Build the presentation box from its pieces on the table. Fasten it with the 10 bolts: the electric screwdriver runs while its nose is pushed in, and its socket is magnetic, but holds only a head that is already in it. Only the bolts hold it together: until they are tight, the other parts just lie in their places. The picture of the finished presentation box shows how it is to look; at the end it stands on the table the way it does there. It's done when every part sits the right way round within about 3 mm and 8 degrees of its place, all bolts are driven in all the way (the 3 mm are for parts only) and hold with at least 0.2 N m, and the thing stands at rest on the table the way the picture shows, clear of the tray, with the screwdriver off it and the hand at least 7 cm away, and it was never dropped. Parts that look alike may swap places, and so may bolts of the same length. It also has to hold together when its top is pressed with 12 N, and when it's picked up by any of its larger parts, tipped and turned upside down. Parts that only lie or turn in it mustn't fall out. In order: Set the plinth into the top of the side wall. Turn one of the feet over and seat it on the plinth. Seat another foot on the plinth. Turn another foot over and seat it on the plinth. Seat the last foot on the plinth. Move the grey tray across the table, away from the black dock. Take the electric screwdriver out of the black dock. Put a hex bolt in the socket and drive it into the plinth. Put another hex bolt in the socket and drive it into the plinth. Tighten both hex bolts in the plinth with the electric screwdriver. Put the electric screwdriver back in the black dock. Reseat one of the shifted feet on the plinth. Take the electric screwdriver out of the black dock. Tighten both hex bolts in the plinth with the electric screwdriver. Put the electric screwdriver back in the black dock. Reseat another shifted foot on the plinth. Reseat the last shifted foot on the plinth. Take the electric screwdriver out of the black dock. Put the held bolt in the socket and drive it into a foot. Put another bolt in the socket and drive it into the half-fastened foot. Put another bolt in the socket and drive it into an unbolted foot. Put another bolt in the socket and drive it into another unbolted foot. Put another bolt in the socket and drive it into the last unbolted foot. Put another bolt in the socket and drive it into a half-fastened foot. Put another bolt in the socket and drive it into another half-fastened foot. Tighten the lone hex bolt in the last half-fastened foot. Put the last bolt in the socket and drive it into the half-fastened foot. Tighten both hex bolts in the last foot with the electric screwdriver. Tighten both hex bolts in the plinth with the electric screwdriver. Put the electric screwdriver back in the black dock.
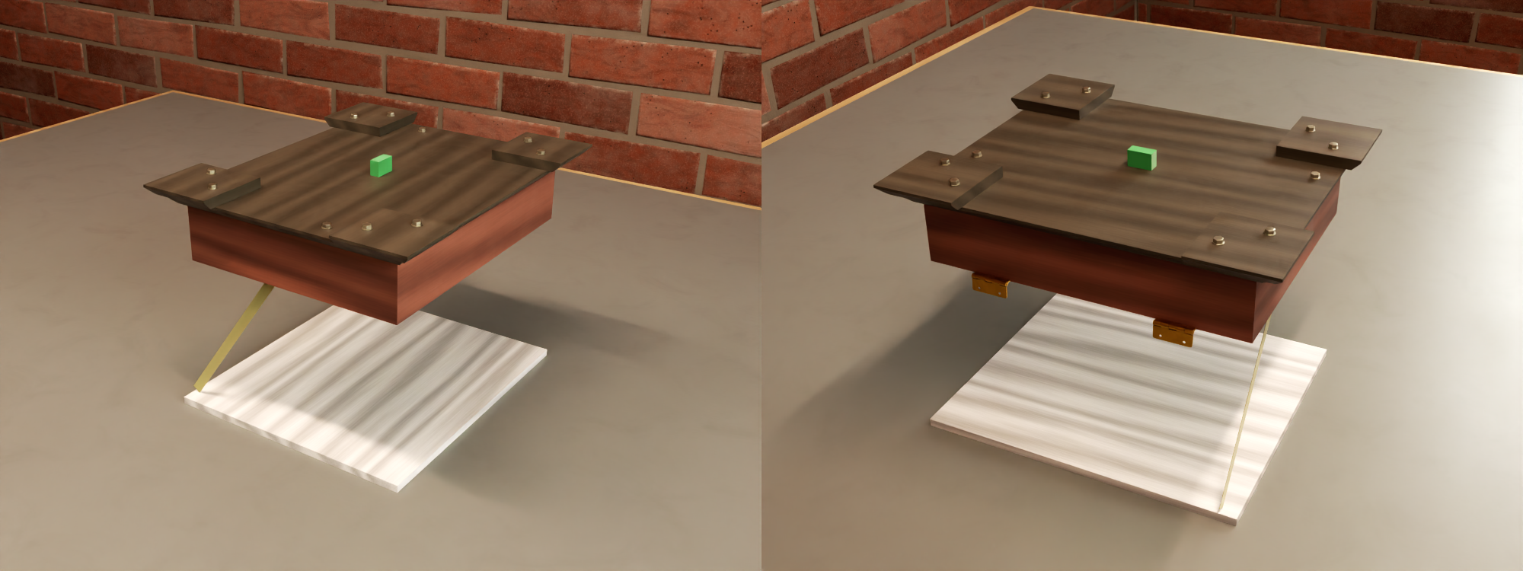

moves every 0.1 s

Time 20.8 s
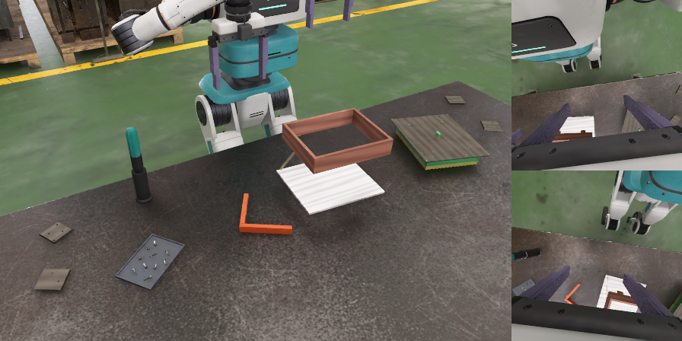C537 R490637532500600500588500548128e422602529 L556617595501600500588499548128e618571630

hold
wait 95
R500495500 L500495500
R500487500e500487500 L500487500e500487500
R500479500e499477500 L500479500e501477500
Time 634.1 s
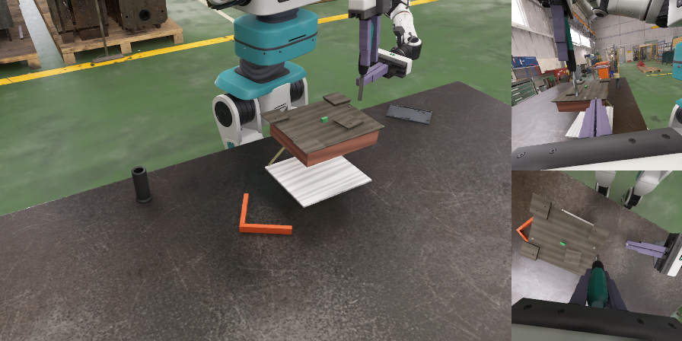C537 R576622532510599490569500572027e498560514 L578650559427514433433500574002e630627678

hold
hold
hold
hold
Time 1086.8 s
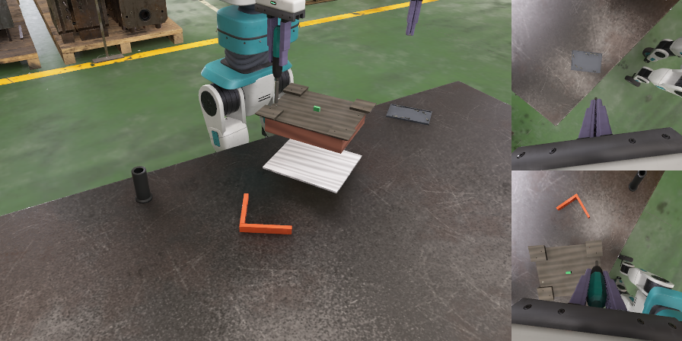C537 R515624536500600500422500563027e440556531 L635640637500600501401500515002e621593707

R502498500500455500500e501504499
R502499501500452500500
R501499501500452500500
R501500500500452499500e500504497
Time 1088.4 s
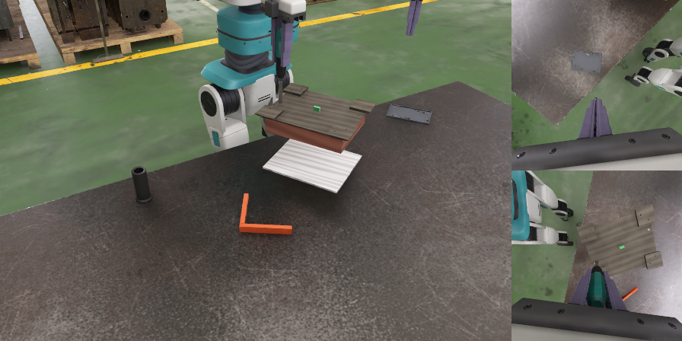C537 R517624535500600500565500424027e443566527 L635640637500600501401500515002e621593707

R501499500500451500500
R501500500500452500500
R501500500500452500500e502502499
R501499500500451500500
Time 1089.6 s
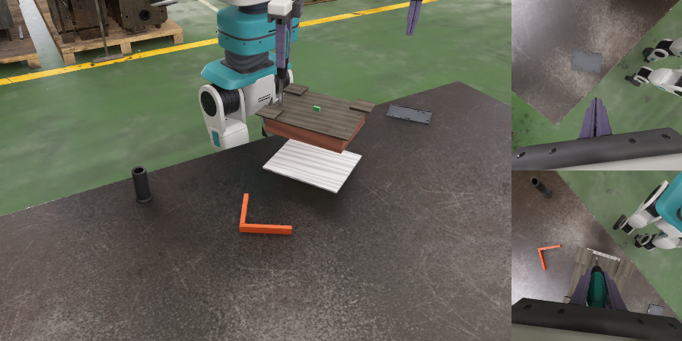C537 R518625535500600499531501595027e445571525 L635640637500600501401500515002e621593707

R500499500500490500500
hold
hold
R500500500500500500500
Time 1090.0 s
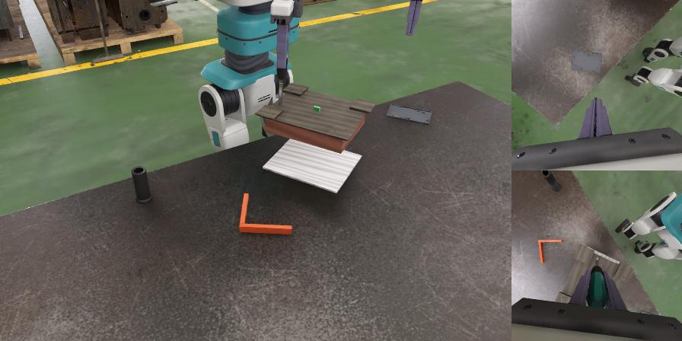C537 R518625535500600499522501597027e445571525 L635640637500600501401500515002e621594707

hold
hold
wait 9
R500500501
R500502501
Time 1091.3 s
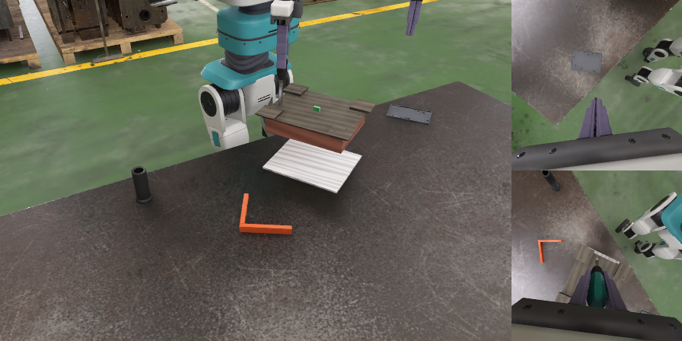C537 R518625535500600499522501598027e445571525 L635640637500600501401500515002e621594707

R501503500
R501502499
hold
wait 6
R500500500
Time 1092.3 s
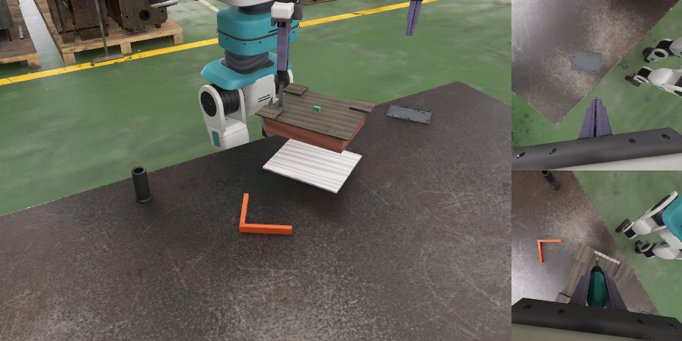C537 R519626535500600499522501598027e445572525 L635640637500600501401500515002e621594707

hold
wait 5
R499499500
hold
hold
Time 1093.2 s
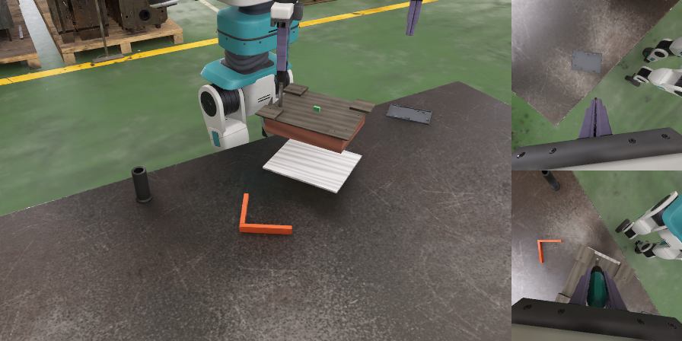C537 R518627535500600499522501598027e445572525 L635640637500600501401500515002e621594707

hold
hold
hold
hold
hold
R500500501
hold
R500500500
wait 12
R500500500
R500501500
hold
hold
hold
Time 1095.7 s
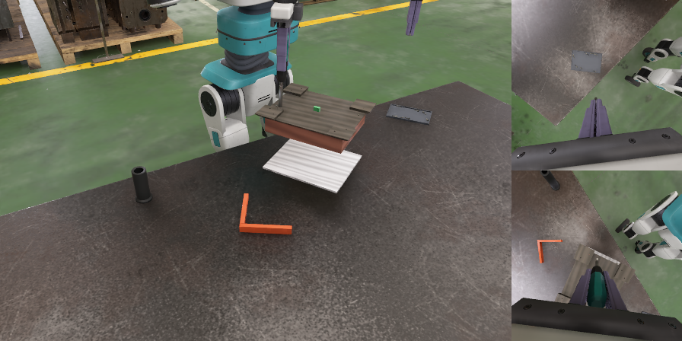C537 R518627535500600499522501598027e445572525 L635640637500600501401500515002e621593707

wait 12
R500501500
hold
hold
hold
hold
hold
hold
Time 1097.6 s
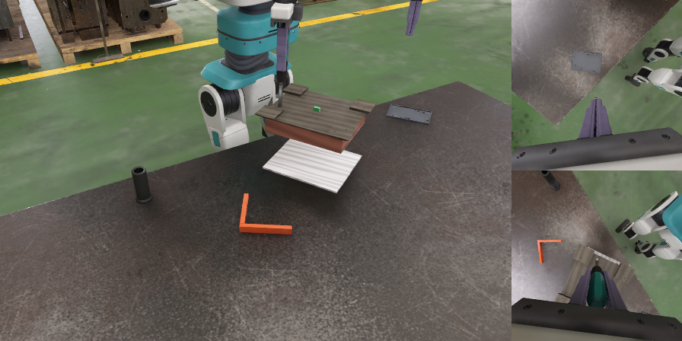C537 R518627535499600499522501598027e445572525 L635640637500600501401500515002e621594707

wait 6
R500500500
R500498500
R500496500
R501495500
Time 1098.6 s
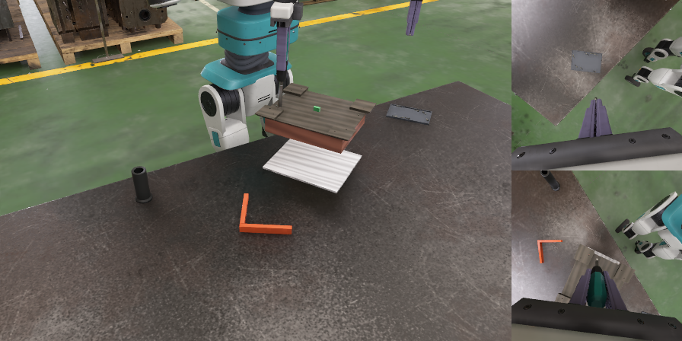C537 R518626535499600500522501598027e445572525 L635640637500600501401500515002e621594707

R502495500
hold
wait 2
R500499501
hold
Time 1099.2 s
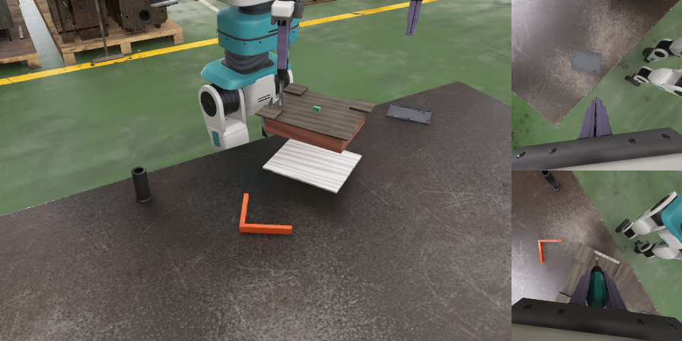C537 R519626535500600499522501598027e446572525 L635640637500600501401500515002e621594707

hold
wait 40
R500497500
R500493500
R502488500
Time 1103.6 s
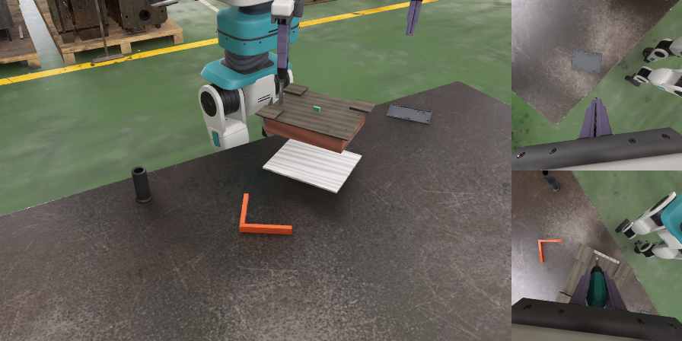C537 R519624535500600499522501598027e446571525 L635640637500600501401500515002e621594707

R506484500500501500500
R513485498500503500500
R524491494500506500500
R534495489500509500500
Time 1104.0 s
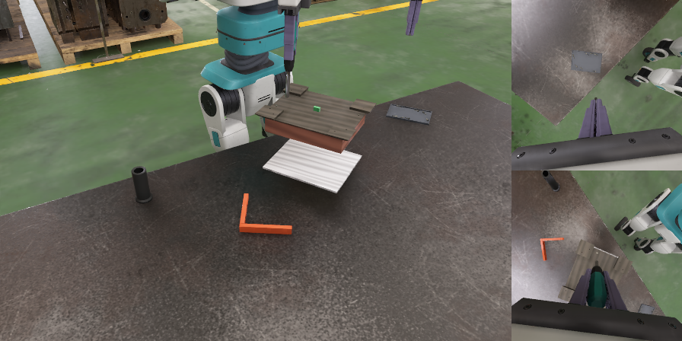C537 R525619534500600500527500596027e452568525 L634640637500600501401500515002e621594707

R543497485500511500500e539491501
R548498485499511499500
R548500487499512499500
R548501487499512499500
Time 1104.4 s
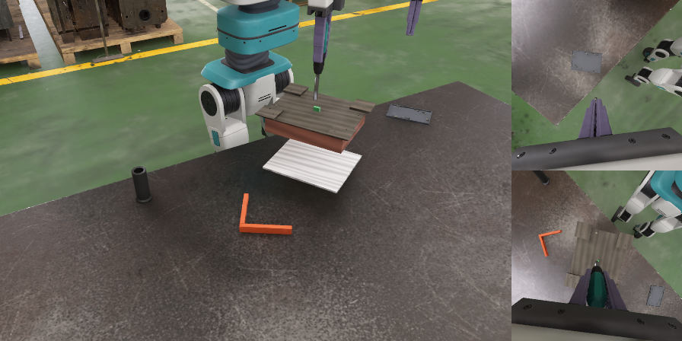C537 R545618528499600500543500590027e471566526 L635640637500600501401500515002e621593707

R549500487499512499500
R548501487499511499500
R545503486499511499500
R539506487499509499500
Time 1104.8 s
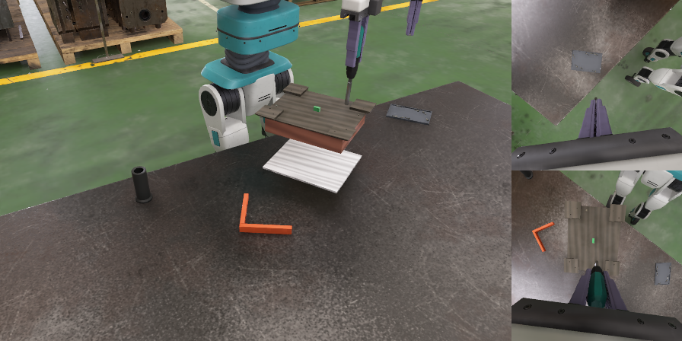C537 R566619522499600501558500581027e493566534 L635640637500600501401500515002e621593707

R529509491499507499500
R518511495499504499500
R508511497499502499500
R502507499
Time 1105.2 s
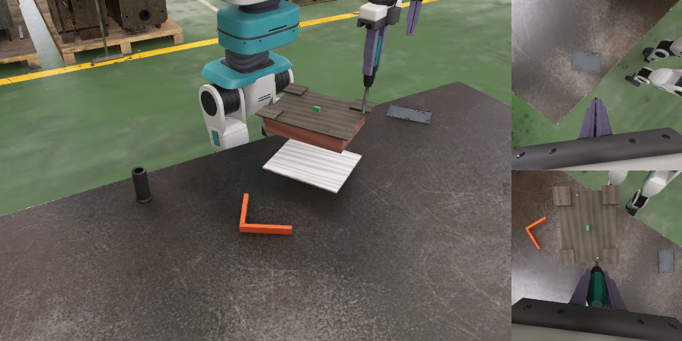C537 R575624519500600500564500577027e503569539 L635640637500600501401500515002e621593707

R500503500
hold
hold
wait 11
R500500500
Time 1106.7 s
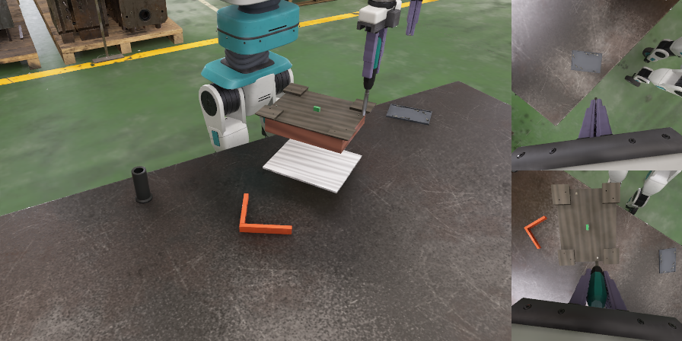C537 R575625519500600500564500577027e502569539 L635640637500600501401500515002e621593707

R499501501
R499503501
hold
R500501500
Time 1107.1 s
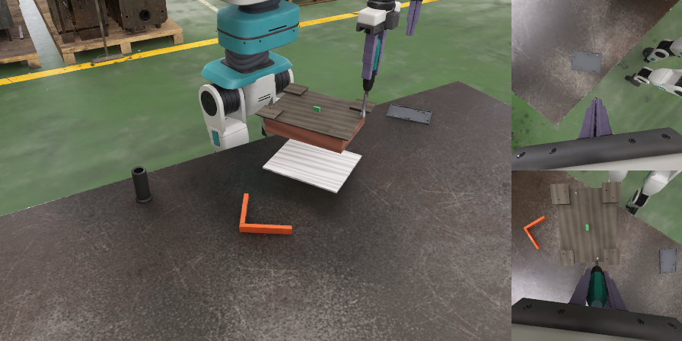C537 R574626519500600500564500577027e502570538 L635640637500600501401500515002e621593707

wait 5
R500499501
hold
R500500501
hold
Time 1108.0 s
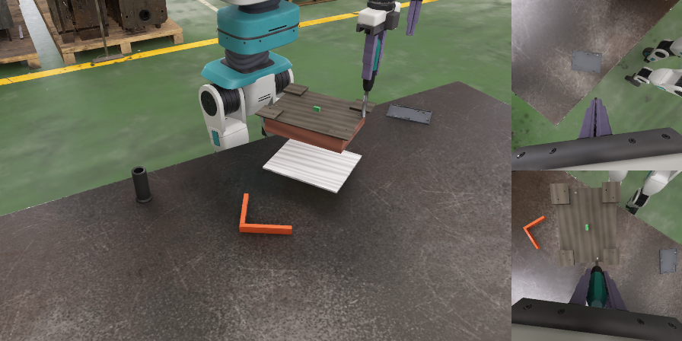C537 R575626520500600500564500577027e502570538 L635640637500600501401500515002e621593707

hold
hold
hold
hold
hold
hold
R500500501
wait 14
R500500500
hold
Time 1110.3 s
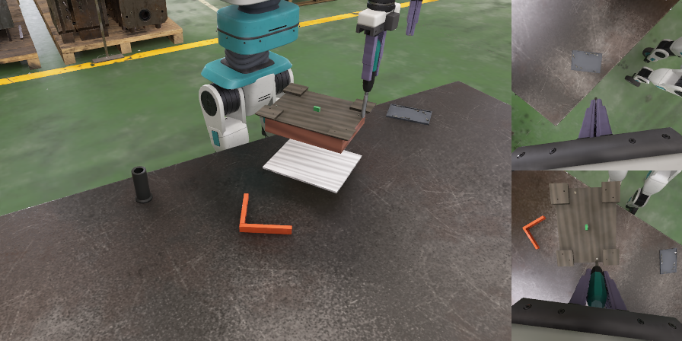C537 R575627520500600500564500577027e502570538 L635640637500600501401500515002e621593707

R500499500
hold
hold
hold
hold
R500500500
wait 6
R500499500
R500497501
R499495501
R499493500
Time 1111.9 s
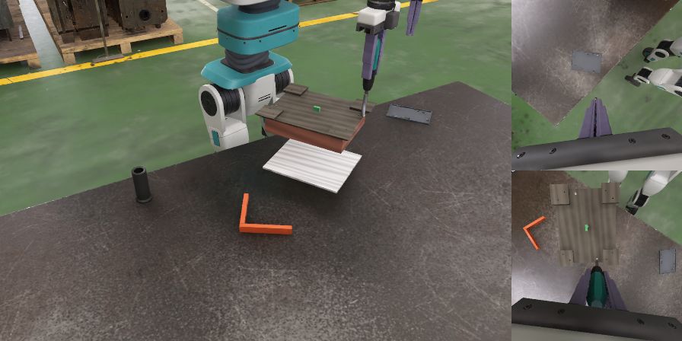C537 R574626520500600500564500577027e502570538 L635640637500600501401500515002e621593707

hold
hold
hold
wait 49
R500499501
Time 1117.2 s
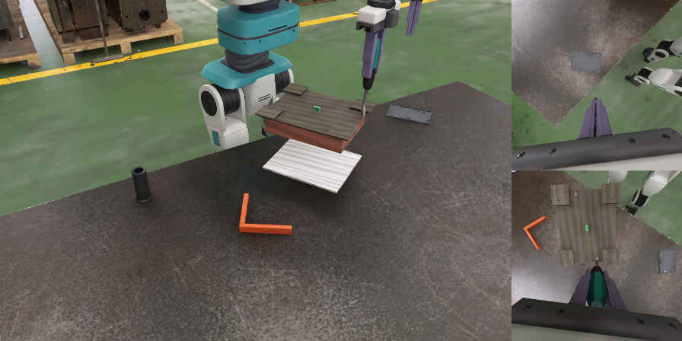C537 R574625520500600500564500577027e502569538 L635640637500600501401500515002e621593707

R499499502
R497499502
R496499503
R495499504
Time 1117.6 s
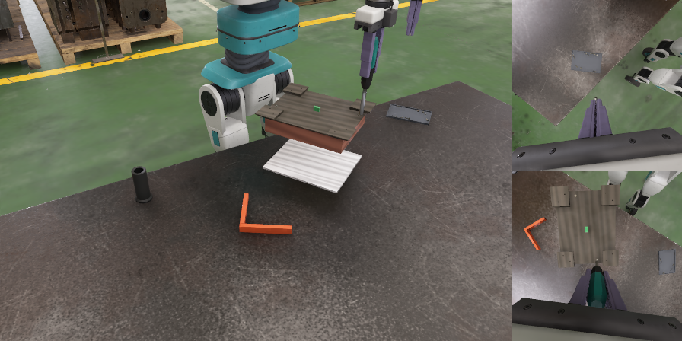C537 R573625521500600500564500577027e500569537 L635640637500600501401500515002e621593707

R496499504
R497500503
R498500502
hold
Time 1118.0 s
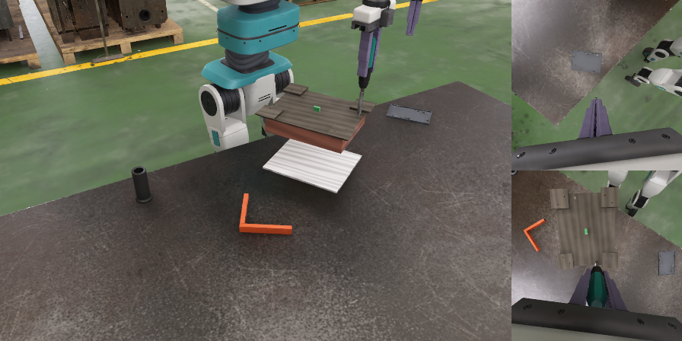C537 R572625522500600500564500577027e498569536 L635640637500600501401500515002e621593707

hold
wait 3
R500500500
R500501499
R501501499500506500500
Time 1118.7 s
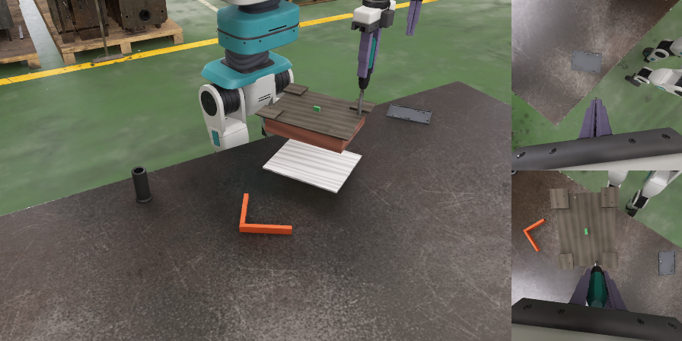C537 R572626522500600500565500576027e498569536 L635640637500600501401500515002e621593707

R501501500500517500500
R500501501500525500500
R500501501500527500500
R499501500501527500500
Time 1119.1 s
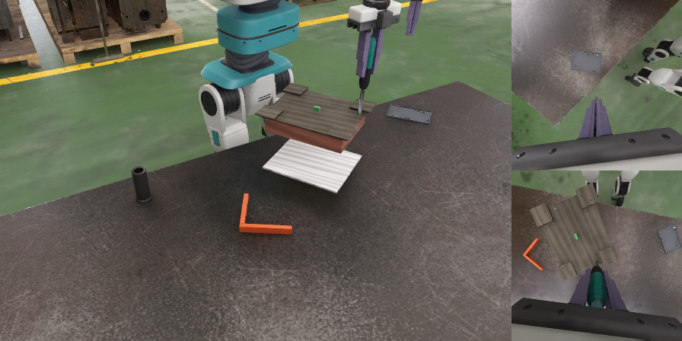C537 R572626522500600499588500547027e499569536 L635640637500600501401500515002e621593707

R499501500501527500500
R499501499500527500500e499496501
R499501499500527500500
R500501499500527500500
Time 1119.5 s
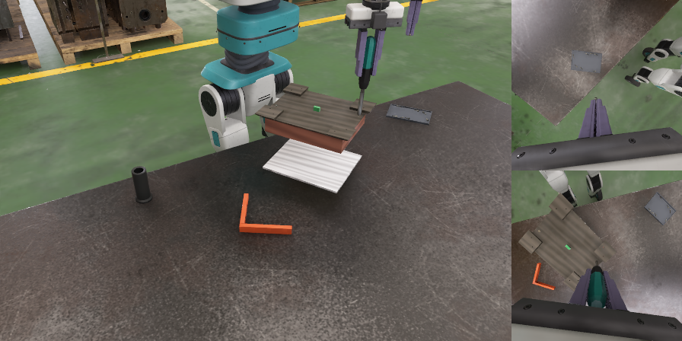C537 R572626521500600500600500507027e498568536 L635640637500600501401500515002e621593707

R500502500500527500500
R500502501500527500500
R500501501501527500500
R500502501501525500500
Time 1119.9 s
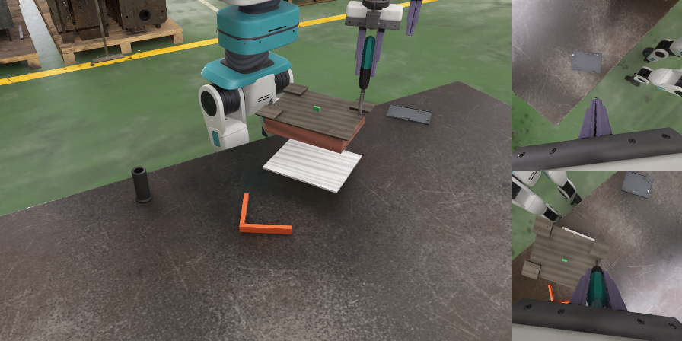C537 R572626521500600500594500466027e498567536 L635640637500600501401500515002e621593707

R500502500500521500500
R500502500500514500500
R500502500501506500500
hold
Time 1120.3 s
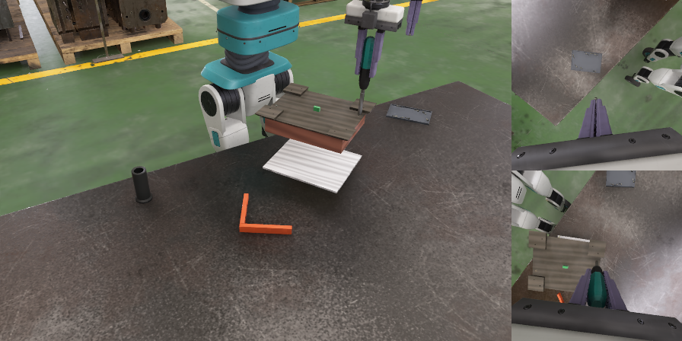C537 R572626521500600500587500450027e498567536 L635640637500600501401500515002e621593707

hold
hold
hold
R500501500
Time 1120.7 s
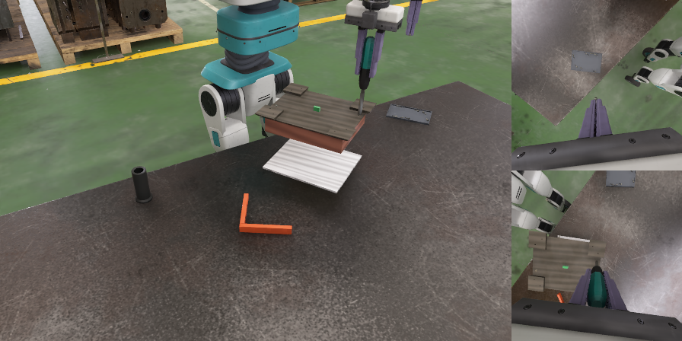C537 R572626521500600500587500450027e498567536 L635640637500600501401500515002e621593707

R500500500
R500498501
R500497501
R500497500500500500500
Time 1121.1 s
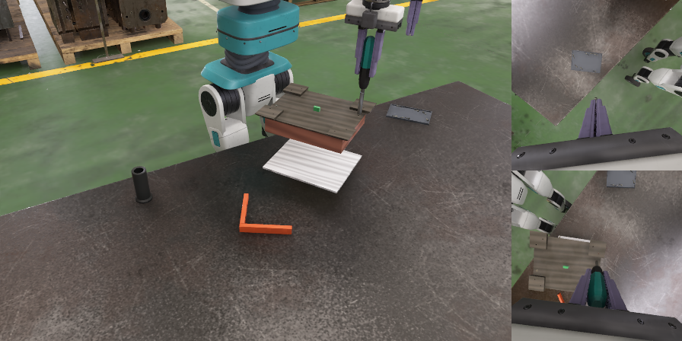C537 R572626521500600500587500450027e498567536 L635640637500600501401500515002e621593707

hold
hold
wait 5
R499500500
R499502499500496500500
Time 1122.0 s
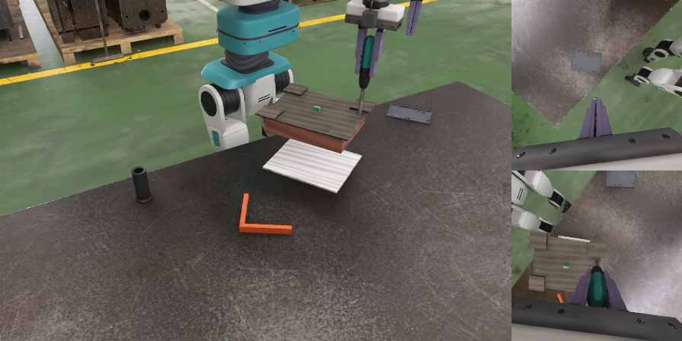C537 R572626521500600500587500450027e498567536 L635640637500600501401500515002e621593707

R500502500500486500500
R500501501500477500500
R501502501500473500500
R501502500500473500500
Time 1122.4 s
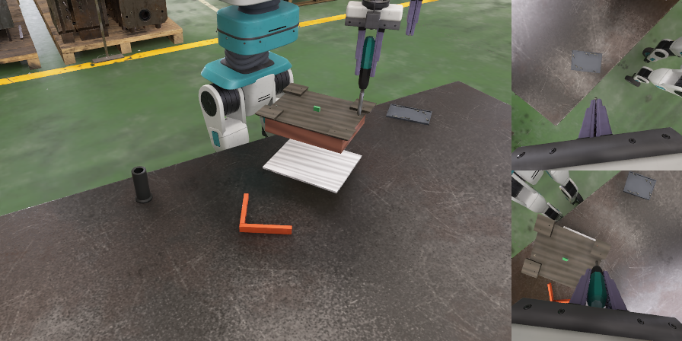C537 R572626521500600500598500479027e498568536 L635640637500600501401500515002e621593707

R501502500500473500500
R500502499500473500500
R500502499500473500500
R501502499500473500500
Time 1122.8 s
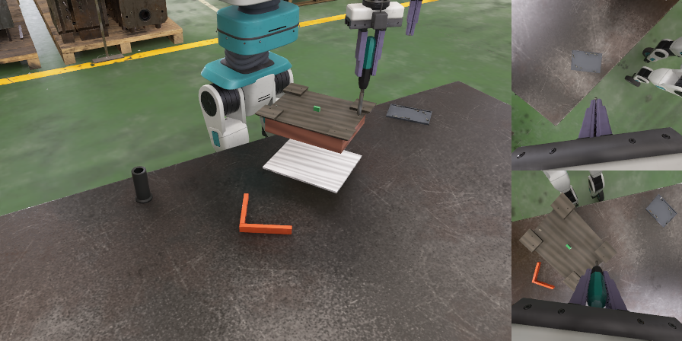C537 R572626522500600500598500520027e499568536 L635640637500600501401500515002e621593707

R501502499500473500500
R501502500500473500500
R501502501500473500500
R500502501500474500500
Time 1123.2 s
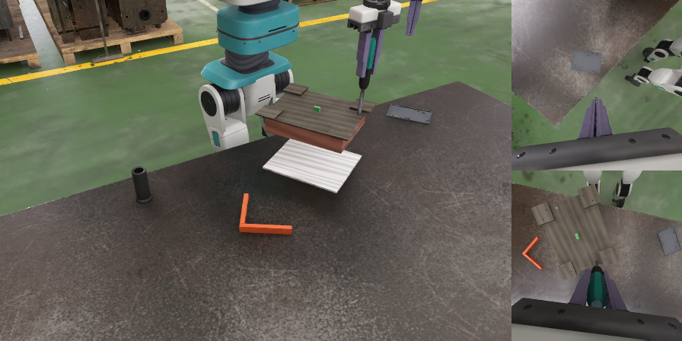C537 R572626522500600500581500558027e499569536 L635640637500600501401500515002e621593707

R500503501500478500500
R500503500500483500500
R500503500500491500500
hold
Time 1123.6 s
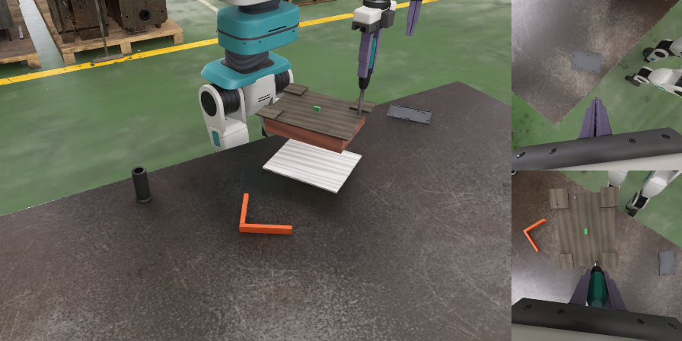C537 R572626522500600499564500577027e499570536 L635640637500600501401500515002e621593707

hold
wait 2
R500502499
R500500499
R500498499
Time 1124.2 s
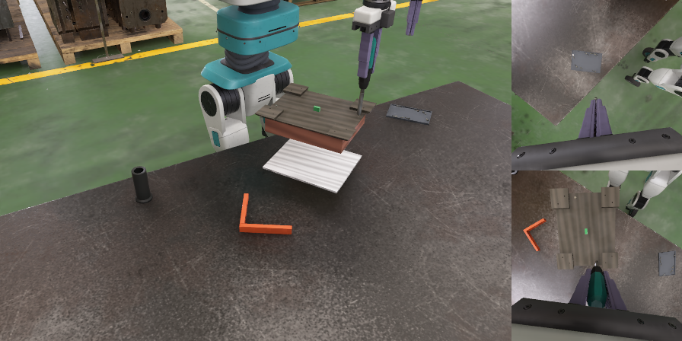C537 R572626522500600500564500577027e499569536 L635640637500600501401500515002e621593707

R500497499
R500496500
hold
hold
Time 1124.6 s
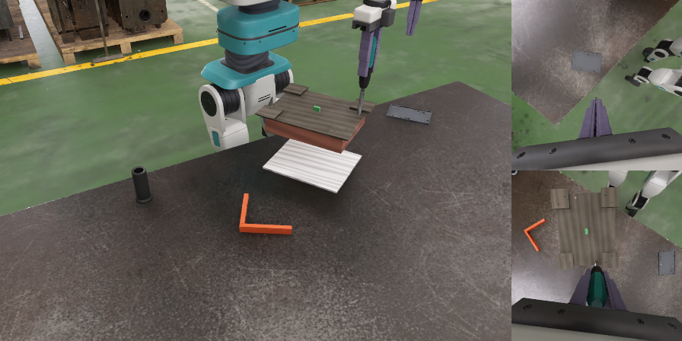C537 R572625522500600500564500577027e499569536 L635640637500600501401500515002e621593707

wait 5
R499501500
R498503500500501500500
R499503500500509500500
R500502500500520500500
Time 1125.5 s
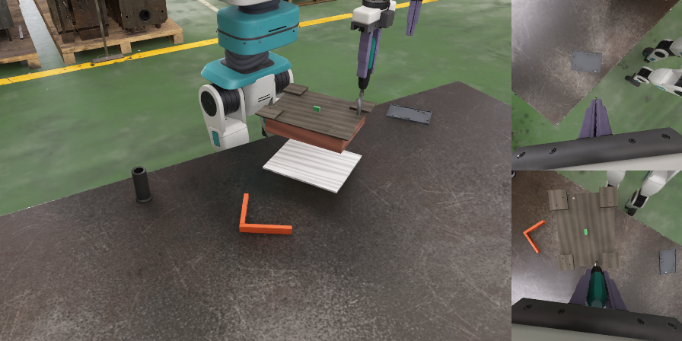C537 R572626522500600500568500573027e498569536 L635640637500600501401500515002e621593707

R500502500500526500500
R499502500500527500500e498497500
R499502500501527500500
R499502500501527500500
